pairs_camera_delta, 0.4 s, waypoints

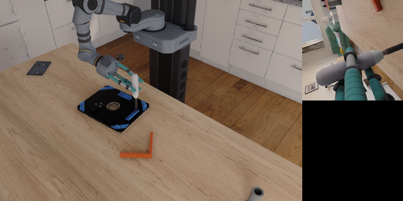R -63 -65 1201, 81 54 -22, -47 83 31, 45. Base. Camera 1651, 0 -77 -64

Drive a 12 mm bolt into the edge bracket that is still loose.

position x=+0 y=+2 z=+3 grip=-14 | base forward=+0 left=+0 turn_left=+0.0
